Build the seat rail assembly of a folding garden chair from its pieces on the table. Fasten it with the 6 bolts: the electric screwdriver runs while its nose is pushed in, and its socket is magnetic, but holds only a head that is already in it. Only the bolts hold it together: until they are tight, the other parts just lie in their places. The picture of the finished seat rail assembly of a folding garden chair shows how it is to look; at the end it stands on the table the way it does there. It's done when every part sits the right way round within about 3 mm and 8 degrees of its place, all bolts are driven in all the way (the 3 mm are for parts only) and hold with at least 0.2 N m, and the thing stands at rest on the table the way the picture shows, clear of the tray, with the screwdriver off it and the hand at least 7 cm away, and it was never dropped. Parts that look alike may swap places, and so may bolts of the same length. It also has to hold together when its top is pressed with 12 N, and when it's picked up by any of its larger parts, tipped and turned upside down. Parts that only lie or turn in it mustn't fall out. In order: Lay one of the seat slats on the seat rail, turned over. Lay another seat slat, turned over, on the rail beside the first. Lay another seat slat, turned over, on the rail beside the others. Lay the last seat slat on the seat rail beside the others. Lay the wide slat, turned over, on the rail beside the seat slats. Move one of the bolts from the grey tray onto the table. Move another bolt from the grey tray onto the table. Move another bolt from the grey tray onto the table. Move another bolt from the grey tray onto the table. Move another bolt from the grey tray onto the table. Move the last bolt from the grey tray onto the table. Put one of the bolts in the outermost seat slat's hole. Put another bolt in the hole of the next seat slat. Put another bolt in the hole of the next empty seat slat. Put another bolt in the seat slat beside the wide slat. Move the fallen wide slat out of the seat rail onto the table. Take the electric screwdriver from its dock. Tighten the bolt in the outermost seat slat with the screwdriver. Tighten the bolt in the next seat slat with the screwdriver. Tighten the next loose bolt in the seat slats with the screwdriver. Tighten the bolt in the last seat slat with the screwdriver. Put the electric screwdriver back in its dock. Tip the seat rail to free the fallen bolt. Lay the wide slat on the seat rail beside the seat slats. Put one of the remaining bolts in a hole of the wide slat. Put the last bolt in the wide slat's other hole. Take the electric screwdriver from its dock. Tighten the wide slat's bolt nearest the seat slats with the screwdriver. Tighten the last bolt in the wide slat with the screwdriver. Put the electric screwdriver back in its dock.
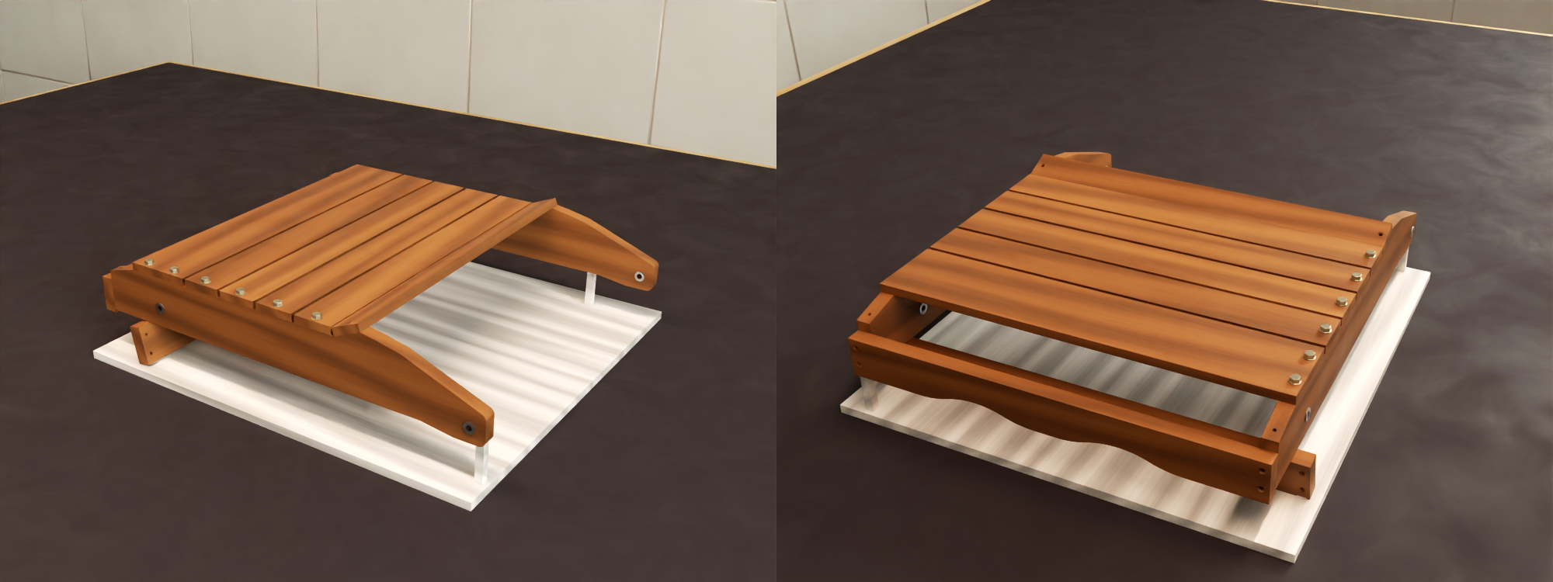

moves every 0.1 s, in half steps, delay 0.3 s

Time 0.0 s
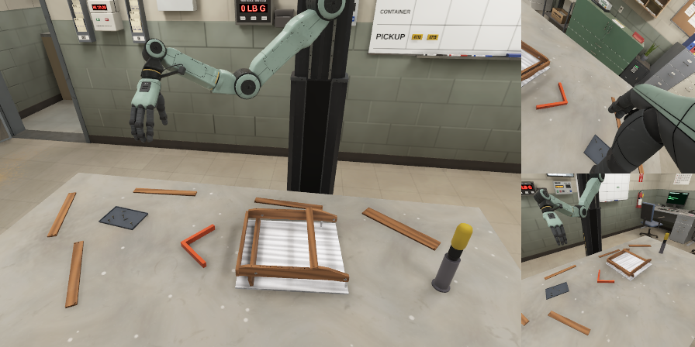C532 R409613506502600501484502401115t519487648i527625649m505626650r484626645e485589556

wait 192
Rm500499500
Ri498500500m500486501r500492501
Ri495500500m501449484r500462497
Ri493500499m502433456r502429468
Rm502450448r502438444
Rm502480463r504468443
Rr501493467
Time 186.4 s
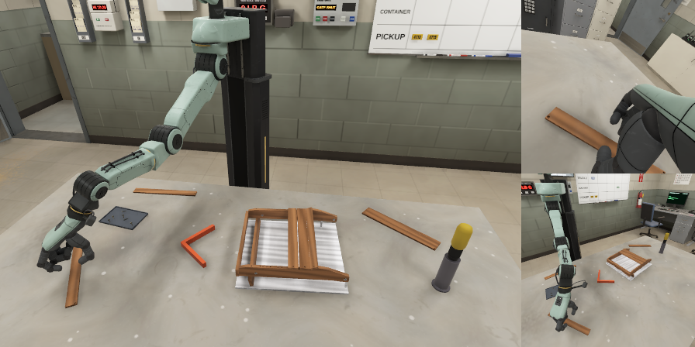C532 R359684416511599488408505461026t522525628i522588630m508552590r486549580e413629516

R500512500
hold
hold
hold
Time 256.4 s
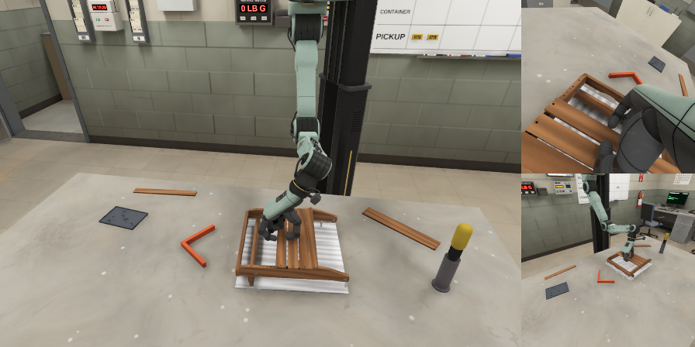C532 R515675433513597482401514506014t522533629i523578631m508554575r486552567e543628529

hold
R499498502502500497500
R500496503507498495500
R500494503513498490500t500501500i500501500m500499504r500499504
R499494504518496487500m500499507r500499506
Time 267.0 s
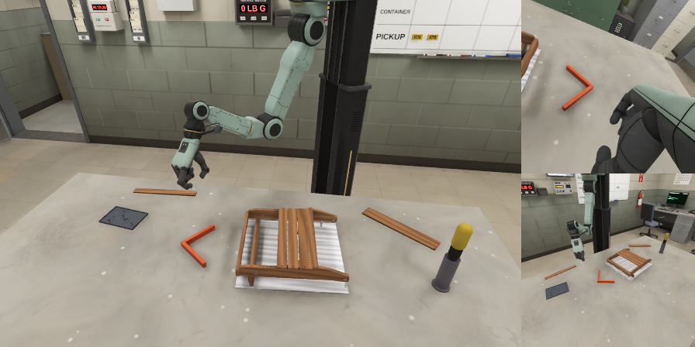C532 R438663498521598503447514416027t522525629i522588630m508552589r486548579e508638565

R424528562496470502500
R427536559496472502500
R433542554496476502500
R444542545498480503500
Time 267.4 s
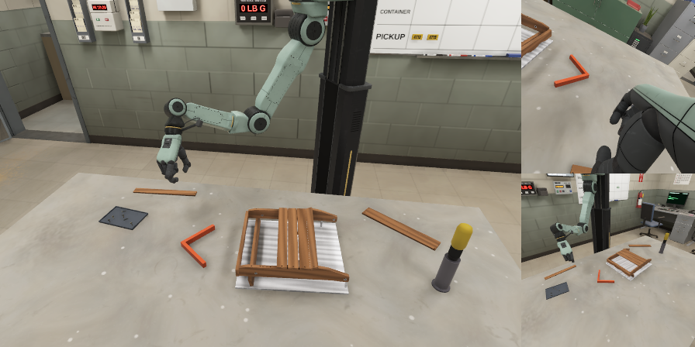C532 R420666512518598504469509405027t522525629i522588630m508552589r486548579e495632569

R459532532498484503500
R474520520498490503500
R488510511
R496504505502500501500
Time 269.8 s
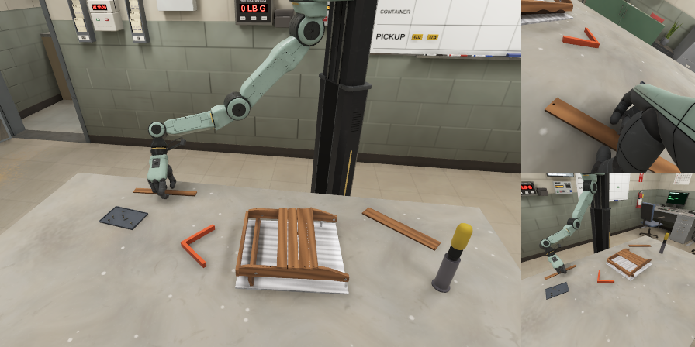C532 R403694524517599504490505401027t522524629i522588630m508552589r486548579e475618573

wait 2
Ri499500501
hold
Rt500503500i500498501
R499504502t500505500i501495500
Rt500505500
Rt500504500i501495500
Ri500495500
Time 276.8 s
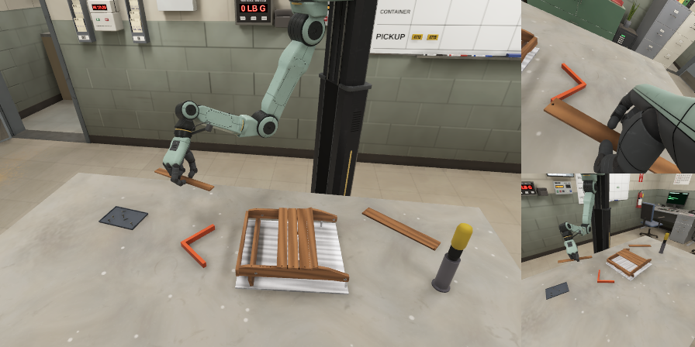C532 R430664501518598498452507413012t522534629i524576631m508554576r486552567e505637567

R575500435500530497500
R574500436501532498500
R574500436501532498500
R574500436500530497500
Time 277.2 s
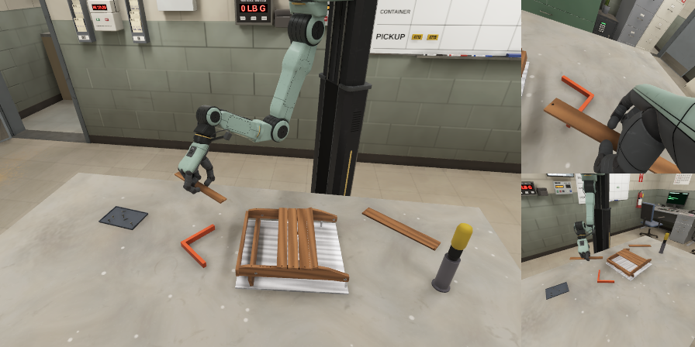C532 R449663485519598494431510429012t522534629i524576631m508554576r486552567e516640564

R575500435500530497500
R575500435501530498500
R575500435501532498500
R575500435500532497500
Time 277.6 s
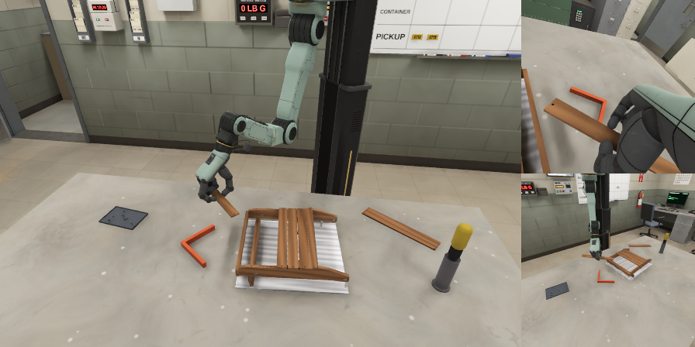C532 R466663470519598490415511448012t522534629i524576631m508554576r486552567e524641558

R575500435500530497500
R574504436502530497500
R573508438502530497500
R572510439500530497500
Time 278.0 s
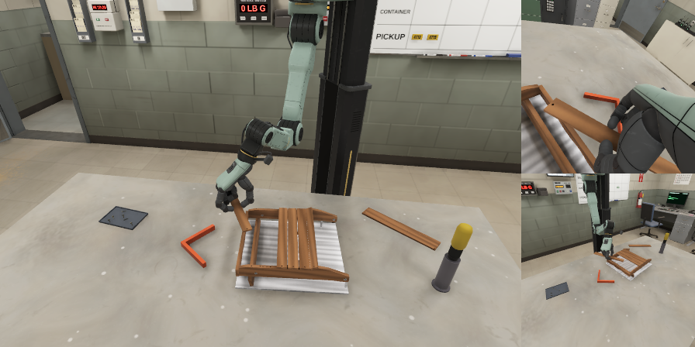C532 R482664455517598486405512470012t522534629i524576631m508554576r486552567e530638549

R564510446501526498500
R553510456501520498500
R535508472500514497500t501505498
R521504483498508499500
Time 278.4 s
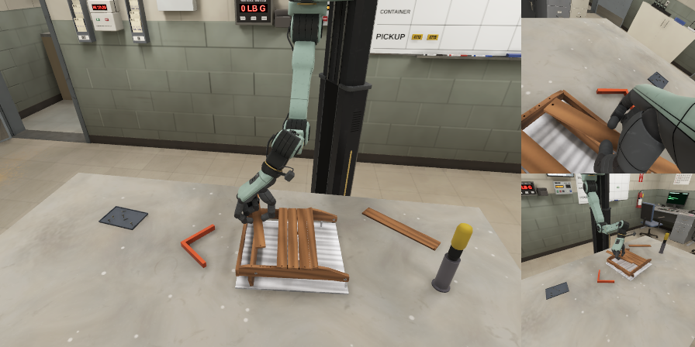C532 R497665443515598484401514491012t522534629i524576631m508554576r486552567e536632535

R508500493500504500500
hold
hold
hold
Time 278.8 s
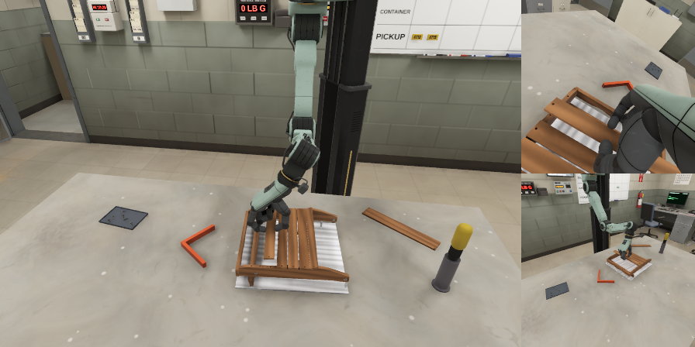C532 R507667434514598483401515505012t523534629i524576631m508554576r486552567e539627528

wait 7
Rt500505497
hold
hold
hold
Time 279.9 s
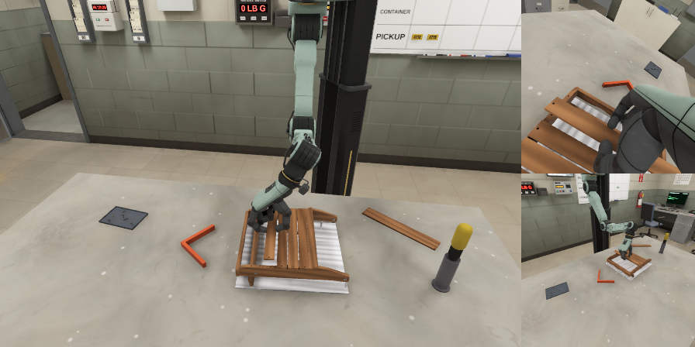C532 R508667434513598483401515506012t523534629i524576631m508554576r486552567e540627527

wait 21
R500504500
R498514499
R498524499500498500500t499505497
R500530500
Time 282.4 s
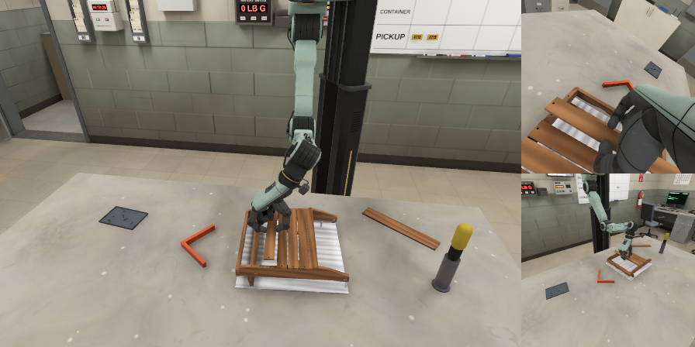C532 R508667434513598483401515506012t523534629i524576631m508554576r486552567e540627527

R500528500
R500518500t500505498
R500510500
hold
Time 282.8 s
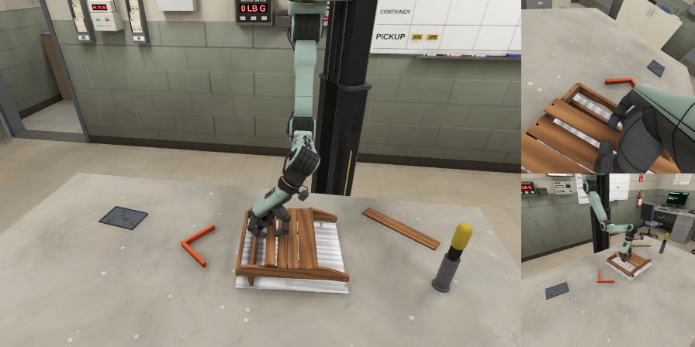C532 R507673433514598483401515505012t522534629i524576631m508554576r486552567e540627528

hold
hold
hold
hold
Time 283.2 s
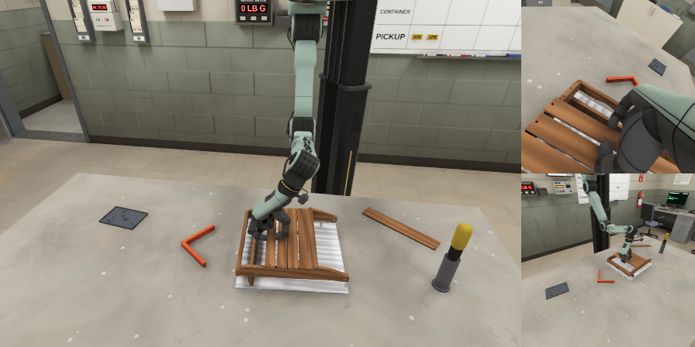C532 R507675433514598483401515506012t522534629i524576631m508554576r486552567e540627529

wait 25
R500498500501500498500
R500498500504502498500
R500500500
hold
hold
hold
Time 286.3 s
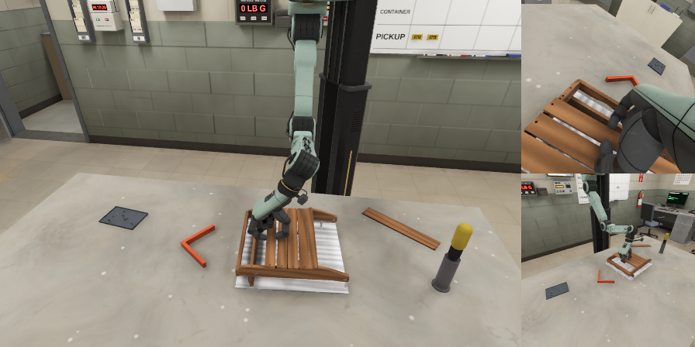C532 R508675433514598484401515507012t522534629i524576631m508554576r486552567e539627528

hold
hold
hold
Rt501505497
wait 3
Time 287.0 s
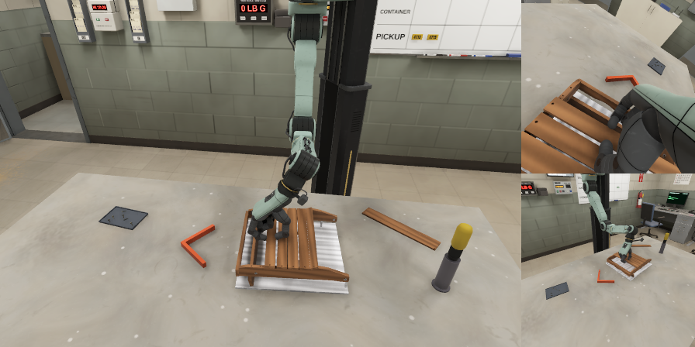C532 R508675433514598484401515507012t522534629i524576631m508554576r486552567e539627527

hold
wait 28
Rt500503499i501497499
Rt500501500i500499500
Rt500499500i500501500
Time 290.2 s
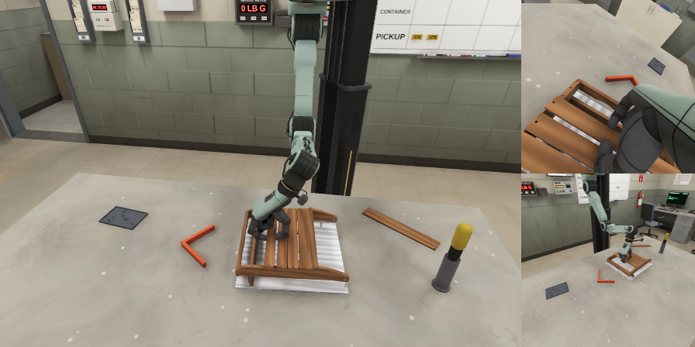C532 R508675433514598484401515507012t523534629i524576631m508554576r486552567e539627527

hold
Rt500498500i500502500
Rt500498500
Rt500498500i499504500m500499503r500499503
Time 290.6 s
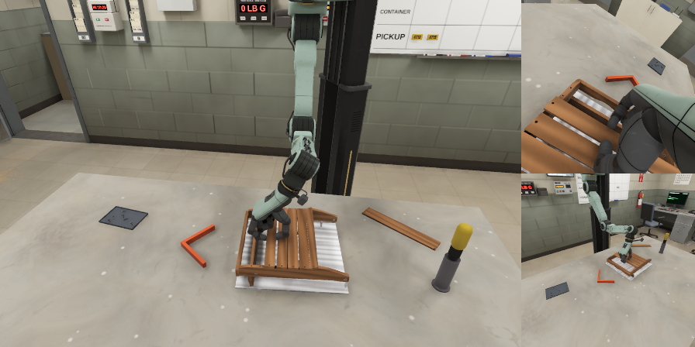C532 R508675433514598484401515507013t523533629i524577631m508554576r486552567e539627527

Rm500498508r500499506
Rm500498509r500499506
Rm500500507r500499506
R500500500501500498500t500501500m500501506r500499505
R500498503505500497500r500498505
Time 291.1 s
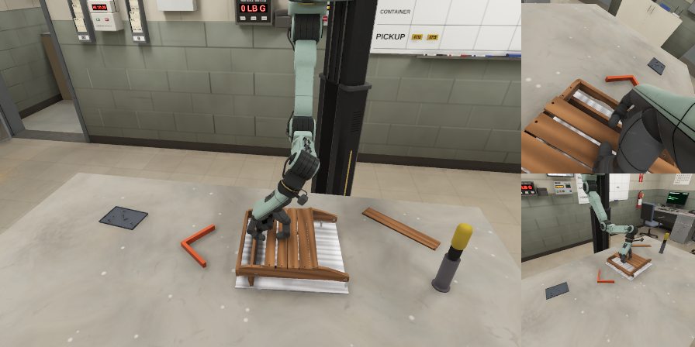C532 R508675433514598484401515507017t523531629i523581631m508552581r486551571e539627527

R499496504509498492500m500500503
R499494504514496488500r500499502
R499494504514496488500
R500496503511498493500
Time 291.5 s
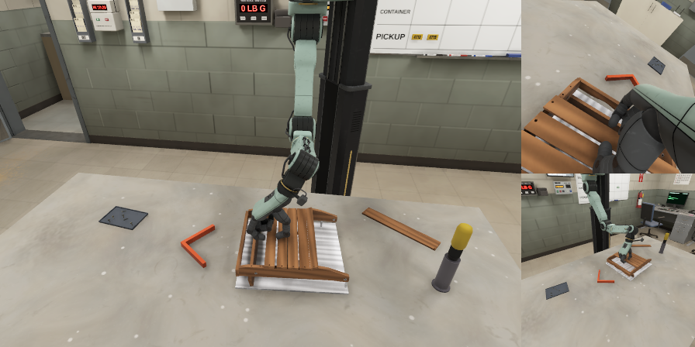C532 R508675434516598487402517507016t523532629i523582631m508552589r486549578e539626527

R502498501507498495500
R504498501
R506498499
R506502499
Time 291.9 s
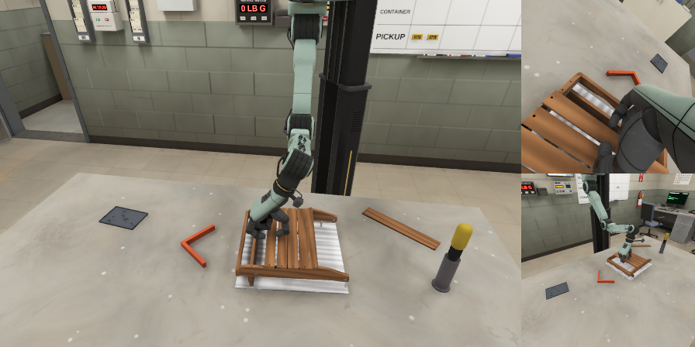C532 R508674435523597496403524506016t523532629i523582631m508552589r486549579e537622522

hold
R503500500
R503500500
hold
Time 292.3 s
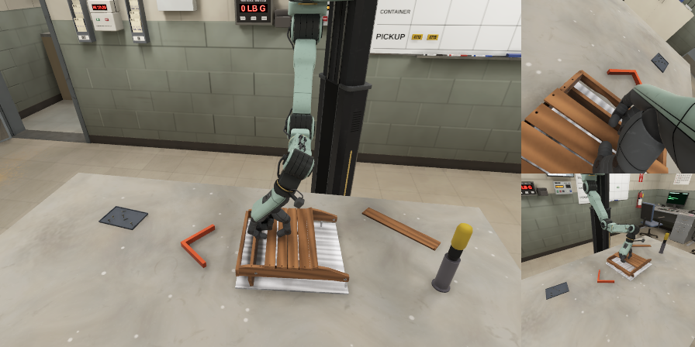C532 R509674435524597497403524506016t523532629i523582631m508552589r486549579e537622522

R497500500
R494500501
R494498501
hold
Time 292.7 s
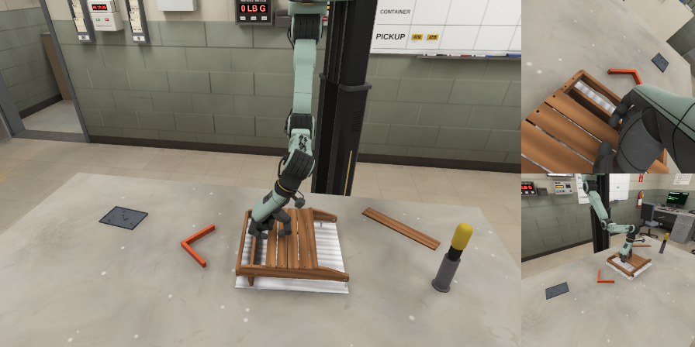C532 R509674435524597497403524506016t523532629i523582631m508552589r486549579e537622522

hold
hold
hold
hold
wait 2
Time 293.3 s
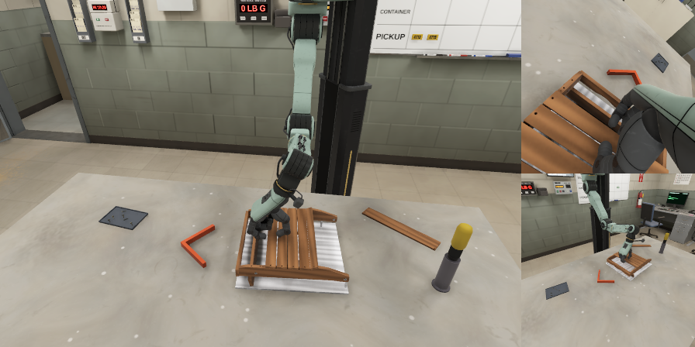C532 R509674435524597497403524506016t523532629i523582631m508552589r486549579e537622522

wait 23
R502500501
R504500501
R507500501
hold
hold
R497500500
R493500499
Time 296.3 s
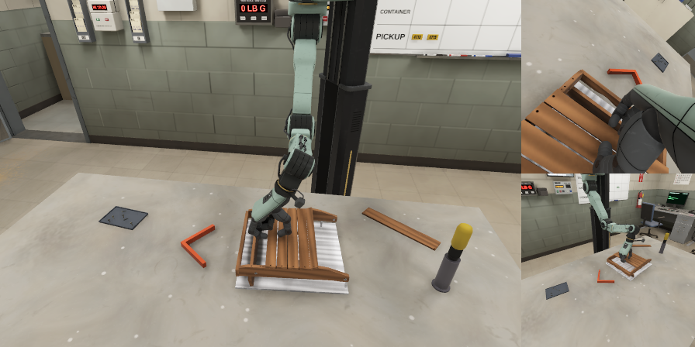C532 R509674435524597497403524506016t523532629i523582631m508552589r486549579e537622522

R493500499
hold
hold
hold
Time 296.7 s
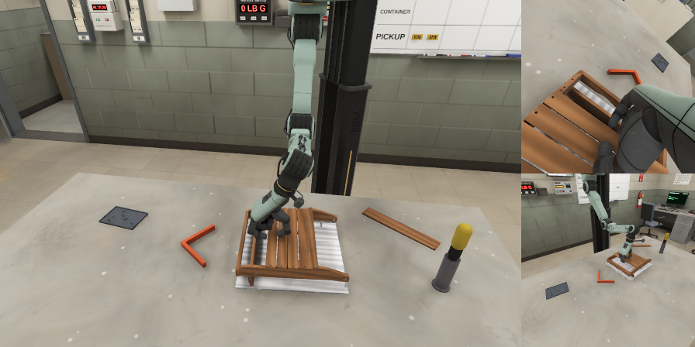C532 R509674435524597497403524506016t523532629i523582631m508552589r486549579e537622522

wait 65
R499494502
R499478502
R510462503497500500500t500497500i500502500
R537456509496494502500t499493500i499505499
R564460516496486502500t499491500i499508499
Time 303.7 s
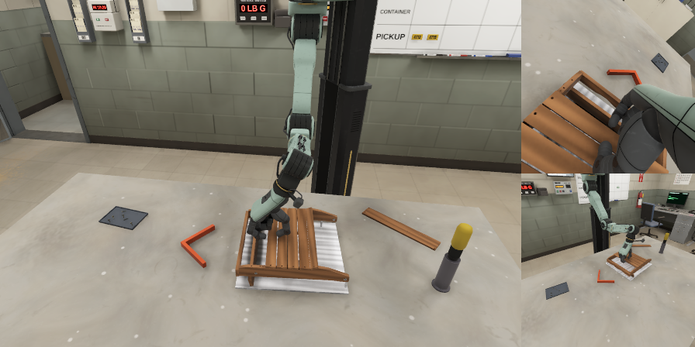C532 R508673435524597497403524506016t523532629i523582631m508552589r486549579e537622522

R586472520495482503500i499506500
R598486525495480503500
R602496526495478503500
R604500524495478503500
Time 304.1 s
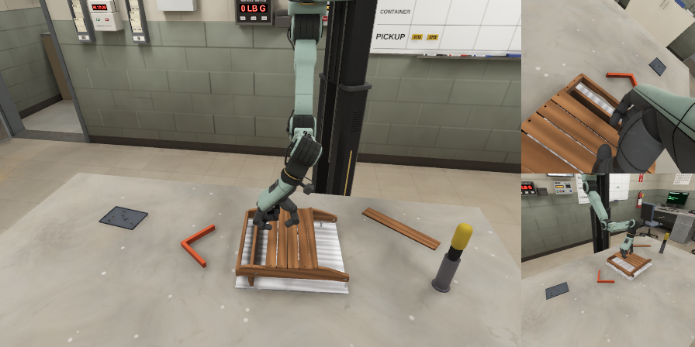C532 R516664437523597495403523500025t522526629i522587630m508552589r486549579e540624525

R604502524496480502500
R602500523496480502500
R602500523496480502500
R601502524496480502500
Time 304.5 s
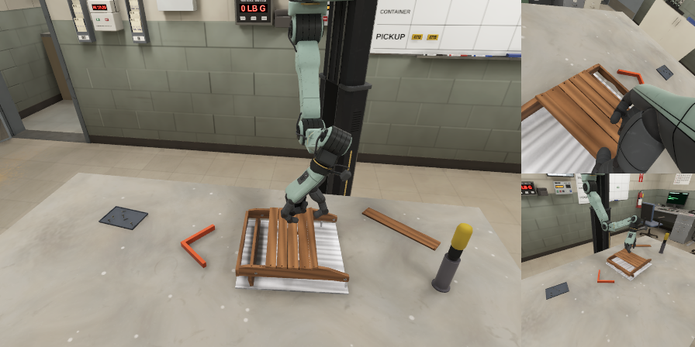C532 R538662442521598494403519484029t522523629i522590631m508552589r486549579e550631533

R601500524496480502500
R600500526498480503500
R601500524498480503500
R601502524496480502500
